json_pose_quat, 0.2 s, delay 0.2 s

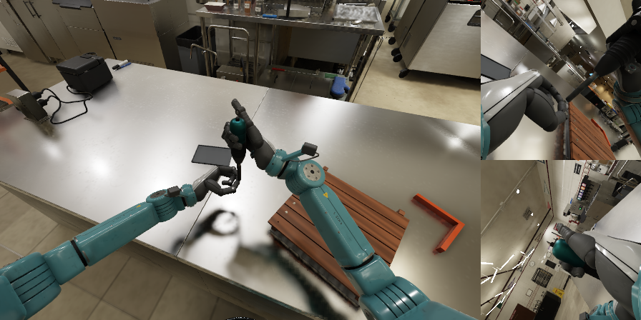R 476 52 312, -27 88 39, 96 29 0, 0, tips 66 96 78, 20 29 79, 5 25 65. L 490 -4 116, -19 -98 -3, -98 19 0, 0, tips 18 -41 106, 19 -53 107, 7 -44 68. Base. Head 0 48. Camera 151 0 590, 67 0 -74, 0 -100 0
{"right": {"position": [0.476, 0.052, 0.312], "rotation": [0.669, -0.329, -0.445, -0.496], "gripper": 0.000, "thumb": [0.066, 0.096, 0.078], "index": [0.020, 0.029, 0.079], "middle": [0.005, 0.025, 0.065]}, "left": {"position": [0.490, -0.004, 0.116], "rotation": [0.537, 0.457, -0.552, 0.444], "gripper": 0.000, "thumb": [0.018, -0.041, 0.106], "index": [0.019, -0.053, 0.107], "middle": [0.007, -0.044, 0.068]}, "base": [0.000, 0.000, 0.000], "head": [-0.001, 0.839]}

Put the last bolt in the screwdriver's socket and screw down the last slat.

{"right": {"position": [0.478, 0.053, 0.310], "rotation": [0.668, -0.330, -0.447, -0.495], "thumb": [0.065, 0.096, 0.080], "index": [0.021, 0.029, 0.069], "middle": [0.005, 0.029, 0.060]}, "left": {"position": [0.489, -0.004, 0.117], "thumb": [0.019, -0.044, 0.104], "index": [0.019, -0.051, 0.106], "middle": [0.007, -0.044, 0.069]}}
